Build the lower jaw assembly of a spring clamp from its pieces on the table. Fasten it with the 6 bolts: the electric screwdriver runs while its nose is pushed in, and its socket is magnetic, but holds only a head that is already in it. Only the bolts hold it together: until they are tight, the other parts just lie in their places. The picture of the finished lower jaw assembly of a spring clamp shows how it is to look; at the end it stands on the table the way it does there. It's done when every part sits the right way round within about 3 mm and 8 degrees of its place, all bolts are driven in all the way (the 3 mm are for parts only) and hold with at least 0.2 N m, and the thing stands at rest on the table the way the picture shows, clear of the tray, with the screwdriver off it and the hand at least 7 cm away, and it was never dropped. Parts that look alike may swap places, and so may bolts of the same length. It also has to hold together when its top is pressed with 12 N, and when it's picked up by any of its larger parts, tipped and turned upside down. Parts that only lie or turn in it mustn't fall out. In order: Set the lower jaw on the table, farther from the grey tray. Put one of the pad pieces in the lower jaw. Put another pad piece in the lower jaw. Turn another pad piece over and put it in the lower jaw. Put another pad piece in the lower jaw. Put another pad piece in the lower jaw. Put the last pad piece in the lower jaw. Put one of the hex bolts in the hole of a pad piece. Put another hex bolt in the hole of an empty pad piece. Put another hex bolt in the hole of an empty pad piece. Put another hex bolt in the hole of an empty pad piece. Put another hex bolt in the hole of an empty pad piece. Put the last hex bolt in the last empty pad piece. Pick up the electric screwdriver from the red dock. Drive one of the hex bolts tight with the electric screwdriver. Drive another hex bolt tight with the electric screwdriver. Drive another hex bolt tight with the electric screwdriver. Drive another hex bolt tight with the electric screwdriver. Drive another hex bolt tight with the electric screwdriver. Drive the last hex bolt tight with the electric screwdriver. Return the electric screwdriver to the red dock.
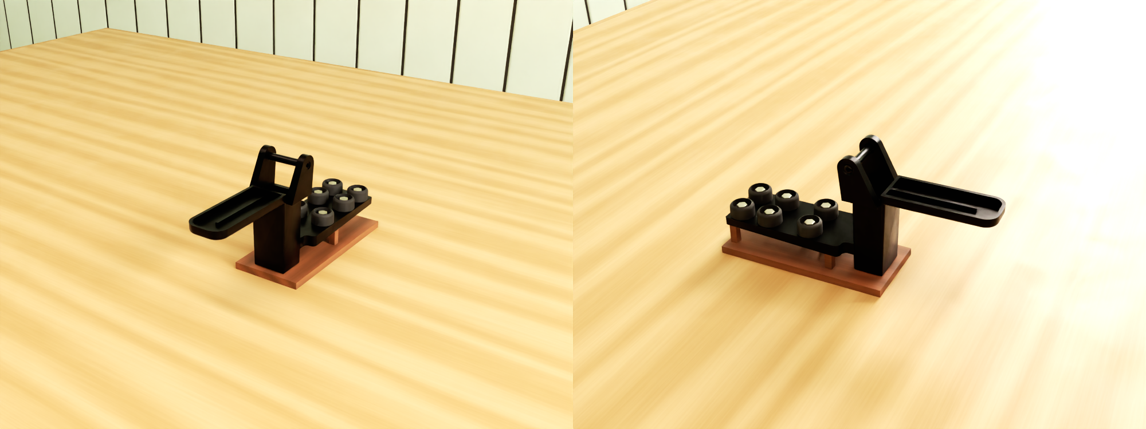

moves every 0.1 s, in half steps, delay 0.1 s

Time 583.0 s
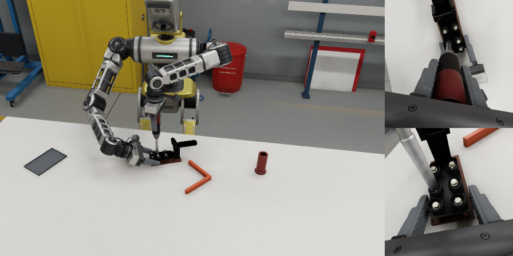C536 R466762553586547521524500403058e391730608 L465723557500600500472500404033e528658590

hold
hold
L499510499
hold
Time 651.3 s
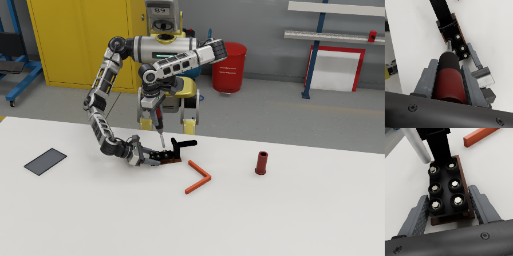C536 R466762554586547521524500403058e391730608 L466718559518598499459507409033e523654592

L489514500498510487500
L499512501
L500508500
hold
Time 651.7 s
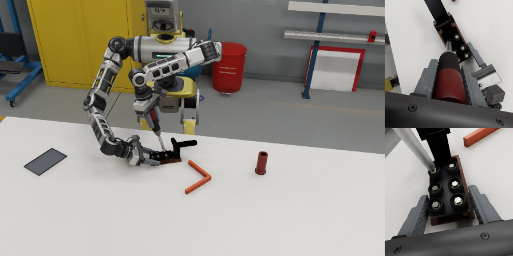C536 R466762554586547521524500403058e391730608 L464722559526596497454510412033e513656592

hold
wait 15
L501500501
L501502501
L503504500
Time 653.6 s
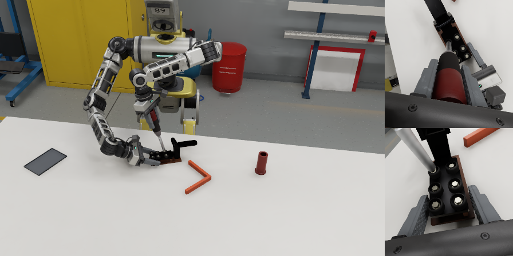C536 R466762554586547521524500403058e391730608 L464722560526597497454510412033e514656592

L504506501
L513502501500500508500
L525500499503500517500
L532500498505500521500
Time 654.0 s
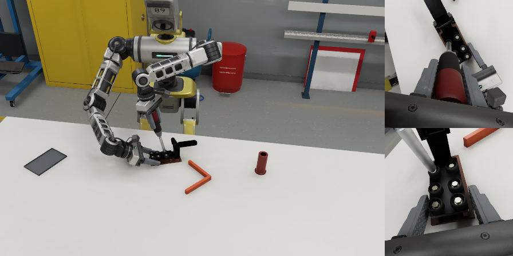C536 R466762554586547521524500403058e391730608 L466722560521598497453507412033e517656591

L532500495502500521500
L531502496503500520500
L530502498503502520500
L520504499503518511500
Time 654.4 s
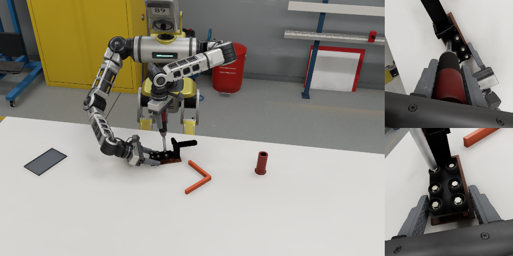C536 R466762554586546521524500403058e391730608 L473722559504600499453501412033e532656591

L508504500501538501500
L501504501501552496500
L501504501501560496500
L501506501500562497500
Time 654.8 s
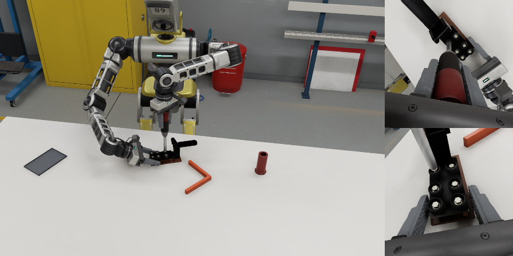C536 R466762554586547521524500403058e391730608 L474721559500600499428499430033e538658591

L503506500501564499500
L501504501503562497500
L501504501501556496500
L501504501500552497500
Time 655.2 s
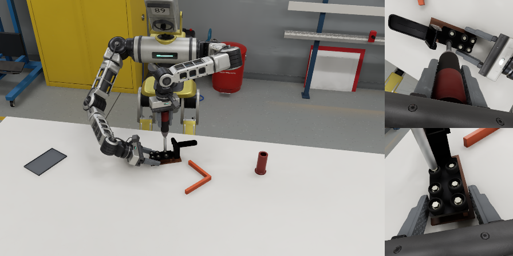C536 R466762554586547521524500403058e391730608 L474722559500600499405499470033e539661590

L501504501501544499500
L501504501503518497500
L501500501503488497500
L503500500501468499500
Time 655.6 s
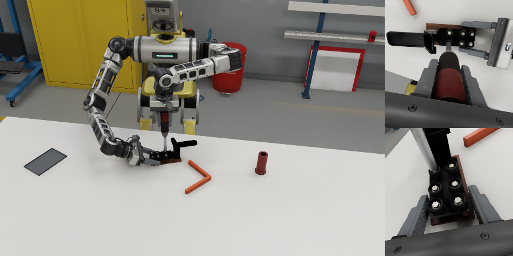C536 R466762554586546521524500403058e391730608 L474722559500600499400499491033e539662590

L503500500501458499500
L503500500500454497500
L501500501500452497500e493486504
L503500500500452497500
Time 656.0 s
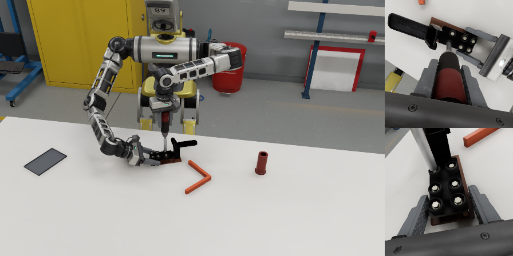C536 R466762554586546521524500403058e391730608 L474722559499600499408499460033e539661590

L503500500503452497500
L501500499501452499500
L501500501500454497500
L501500501500454497500
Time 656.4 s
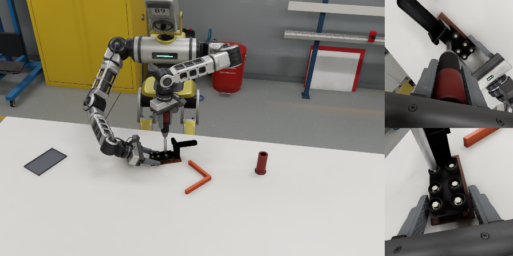C536 R466762554586546521524500403058e391731608 L474722559499600499429499429033e538659591

L500500500501454499500
L501500499501452499500
L501498501501454499500
L501496501501466499500
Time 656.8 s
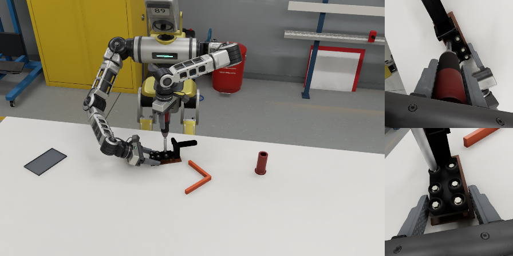C536 R466762554586546521524500403058e391731608 L474722559499600500459499409033e538658592

L500496500500480497500
L497494500
L497494500501498499500
L499494499
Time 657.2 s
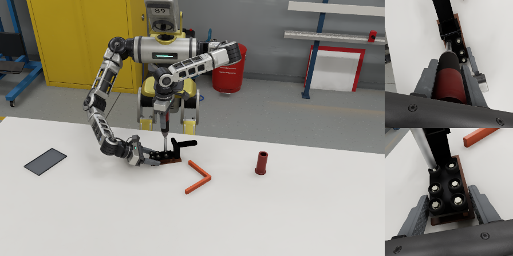C536 R466762554586546521524500403058e391731608 L474722559501600500472500404033e537656592

L500494497
L500494497
L498496496
L500498497
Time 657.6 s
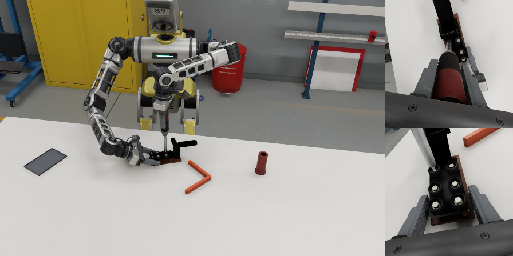C536 R466762554586546521524500403058e391731608 L474721559501600500472501404033e537656592

hold
hold
hold
hold
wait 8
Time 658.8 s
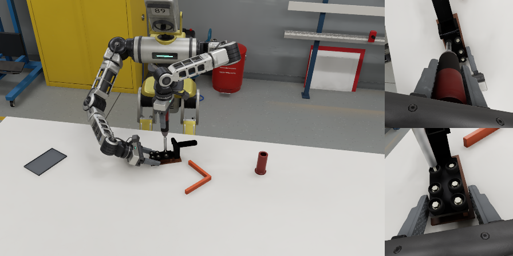C536 R466762554586546521524500403058e391731608 L474721558501600500472500404033e537656592

hold
hold
hold
hold
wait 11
